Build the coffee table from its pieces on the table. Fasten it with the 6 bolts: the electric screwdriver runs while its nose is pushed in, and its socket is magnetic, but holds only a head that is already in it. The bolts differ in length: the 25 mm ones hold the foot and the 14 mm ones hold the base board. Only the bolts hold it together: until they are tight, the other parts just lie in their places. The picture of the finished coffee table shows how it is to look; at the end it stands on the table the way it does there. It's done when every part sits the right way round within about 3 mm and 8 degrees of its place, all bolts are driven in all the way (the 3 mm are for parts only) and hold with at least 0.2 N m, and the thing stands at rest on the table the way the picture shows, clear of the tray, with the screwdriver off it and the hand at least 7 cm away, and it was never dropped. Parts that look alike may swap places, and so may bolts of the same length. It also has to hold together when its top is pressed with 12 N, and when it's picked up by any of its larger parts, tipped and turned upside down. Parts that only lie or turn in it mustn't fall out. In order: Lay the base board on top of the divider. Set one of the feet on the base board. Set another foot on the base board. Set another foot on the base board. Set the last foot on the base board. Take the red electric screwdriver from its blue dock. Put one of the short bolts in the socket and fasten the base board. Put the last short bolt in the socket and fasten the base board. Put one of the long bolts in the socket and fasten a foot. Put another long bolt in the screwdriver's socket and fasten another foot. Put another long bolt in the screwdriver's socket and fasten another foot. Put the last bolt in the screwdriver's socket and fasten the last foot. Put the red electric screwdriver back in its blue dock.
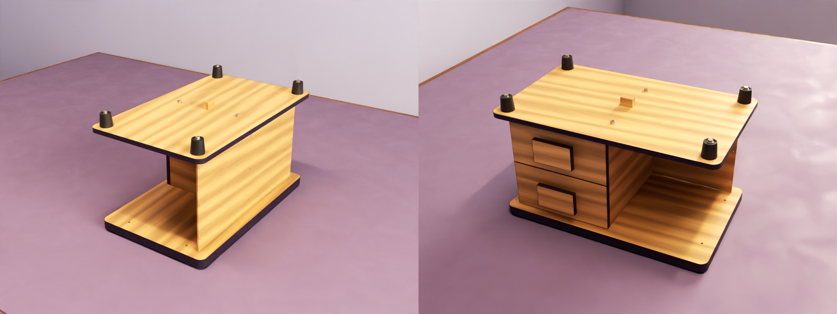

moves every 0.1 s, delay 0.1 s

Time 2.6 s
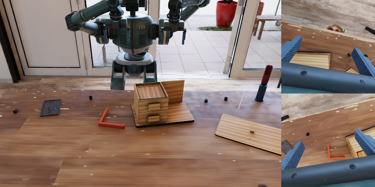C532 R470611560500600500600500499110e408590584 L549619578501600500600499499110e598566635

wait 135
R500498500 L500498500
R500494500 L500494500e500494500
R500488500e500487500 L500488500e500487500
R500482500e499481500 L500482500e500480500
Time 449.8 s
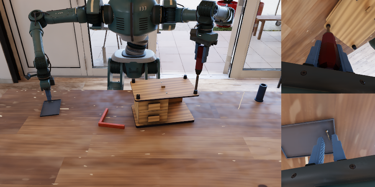C532 R374682528499600500470500595018e356587588 L569606488500600499444501583031e607573549

L500505500
hold
L500506500
L500507500
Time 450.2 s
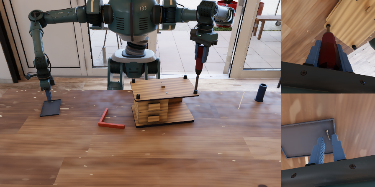C532 R374682528499600500470500595018e356587588 L569606488500600499443501582031e608573549

hold
L501506499501500500500
L501507499
hold
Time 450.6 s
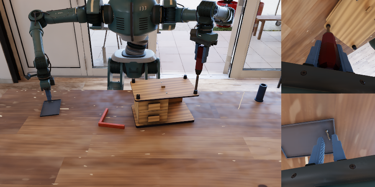C532 R374682528499600500470500595018e356587588 L569606488500600499443501582031e608573549

hold
hold
L500507500
hold
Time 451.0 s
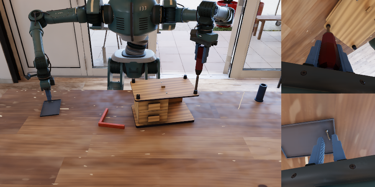C532 R374682528499600500470500595018e356587588 L569606488500600499443501582031e607573549

hold
hold
hold
L501507500
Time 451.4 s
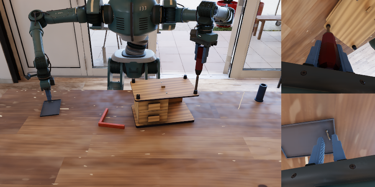C532 R374682528499600500470500595018e356587588 L569606488501600499443501582031e607573549

hold
hold
hold
hold
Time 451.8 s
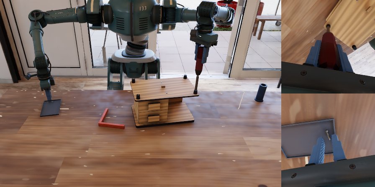C532 R374682528499600500470500595018e356587588 L569607488500600499443501582031e608573549

L500507500
hold
hold
hold
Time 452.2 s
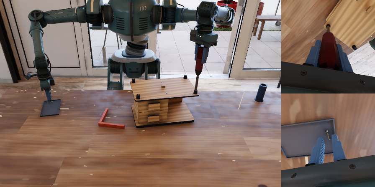C532 R374682528499600500470500595018e356587588 L569607488501600499443501582031e608573549

L501507500
hold
hold
hold
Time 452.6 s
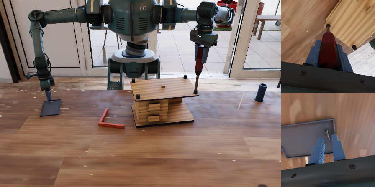C532 R374682528499600500470500595018e356587588 L569607488500600499443501582031e608573549

L500507500
hold
hold
hold
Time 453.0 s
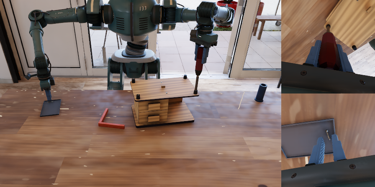C532 R374682528499600500470500595018e356587588 L569607488501600499443501582031e608573549

hold
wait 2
Le496534492
hold
hold
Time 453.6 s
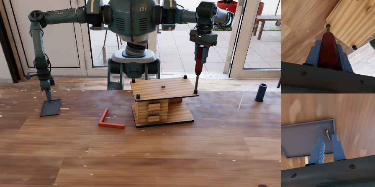C532 R373683528499600500470500595018e356587588 L569607488501600499444502583031e607577548

hold
hold
hold
hold
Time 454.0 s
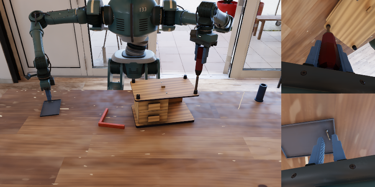C532 R374682528499600500470500595018e356588589 L569607488501600499443501582031e606581547

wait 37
R500500500500499500517
R501500499500493500500 L501501499
R501500499500484500500 L501495499e499494500
R501501499500473500500e500500499 L500491500
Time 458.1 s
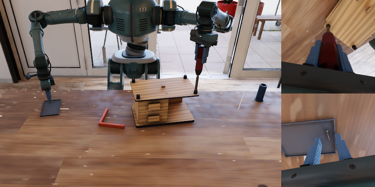C532 R374682528500600500463500593035e356588589 L569606488500600500443500582031e606581547

R500501499500465500500 L500488500
R500500498500461500500 L500486501
R501501499500460500500 L501490500e500492501
R501500498500459500500 L500493499
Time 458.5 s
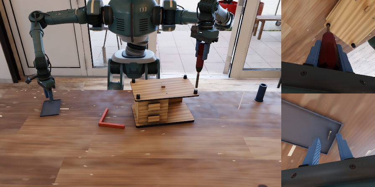C532 R374683527499600500422499563035e356588588 L569602488501600500443500582031e606577547

R501501499500459500500
R500502499500460500500
R499502499500460500500
R500505499500462500500
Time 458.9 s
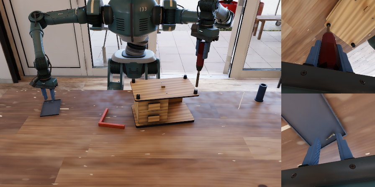C532 R374683527499600500400499509035e356588587 L569601488501600500443500582031e606575547

R500508500500465500500
R500508501500477500500
R501506501500490500500
R501504500
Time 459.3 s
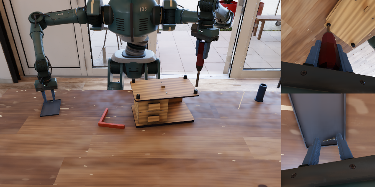C532 R374686527499600500405499467035e357589586 L569601488501600500443500582031e606575547

hold
hold
R500500501
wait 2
R500501500
R500503500
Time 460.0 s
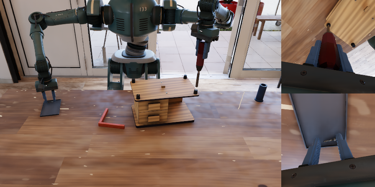C532 R374687527499600500406499467035e357589586 L569601488501600500443500582031e606575547

R499504500
R499505500
R499506500
R500506500
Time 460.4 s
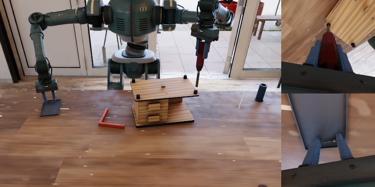C532 R374688527499600500406499467035e357589585 L569601488501600500443500582031e606575547

R500500500
hold
hold
hold
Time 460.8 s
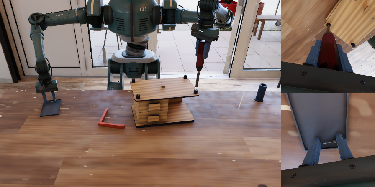C532 R374689527499600500406500467035e357590585 L569601488501600500443500582031e606575547

hold
hold
R500500499500500500487
hold
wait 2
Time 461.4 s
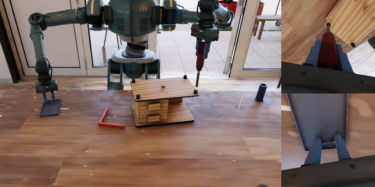C532 R374689526499600500406499467028e357590584 L569601488501600500443500582031e606575547

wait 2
R500500500499500500490
hold
R500500501500500500500
hold
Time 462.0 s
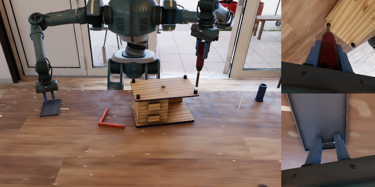C532 R374689526499600500406499467027e357590585 L569601488501600500443500582031e606575547

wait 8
R500499499
R500497498
R500496496
R500498494
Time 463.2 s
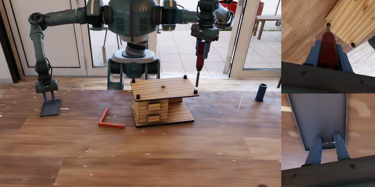C532 R374688526499600500406499467027e357590585 L569601488501600500443500582031e606575547

R500501493
R500503496
hold
R499501500
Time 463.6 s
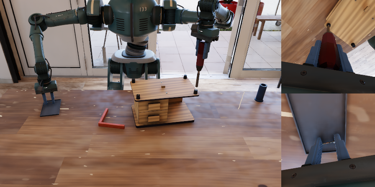C532 R374688524499600500406499467027e357590583 L569601488501600500443500582031e606575547

R500500500500500500514
R500500500500500500505
hold
hold
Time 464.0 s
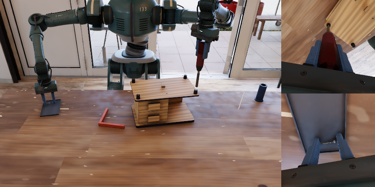C532 R374688524499600500406499467033e357590583 L569601488501600500443500582031e606575547

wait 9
R500497501
R500495501500504500500
R500494501500515500500
R500495501500526500500
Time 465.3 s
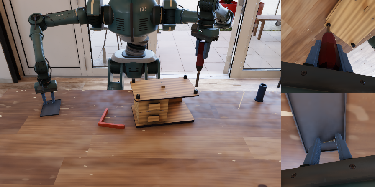C532 R374687524499600500405499469032e357590583 L569601488501600500443500582031e606575547

R500496502500534500500
R500497502500538500500
R500497502500540500500
R500497502500541500500
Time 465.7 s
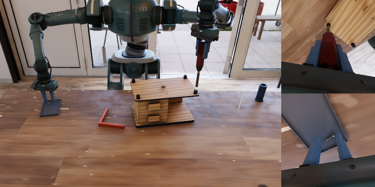C532 R374685524499600500401499514032e357589585 L569601488501600500443500582031e606575547

R500496502500541500500
R499496502500541500500
R500497502500541500500
R500497502500538500500
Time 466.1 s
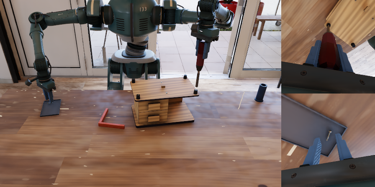C532 R374684525499600500427499568032e357589586 L569601488501600500443500582031e606575547

R500497502500531500500
R500498502500522500500
R500499501500511500500
hold
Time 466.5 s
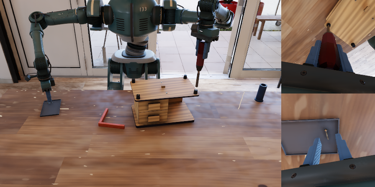C532 R374683526499600500464499593032e356589587 L569601488501600500443500582031e606575547

hold
hold
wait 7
R500501500500499500477
R500504499
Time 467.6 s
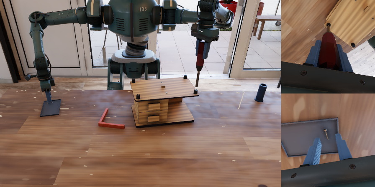C532 R374683526499600500467499594032e356589587 L569601488501600500443500582031e606575547

R500507499500498500500
R500509500500497500500
R500509500
R500507500
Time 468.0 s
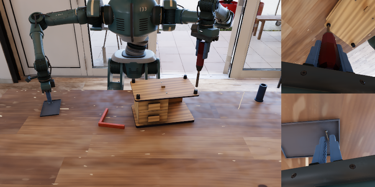C532 R374685526499600500464499593008e357590586 L569601488501600500443500582031e606575547

hold
R499501500
hold
R500500500
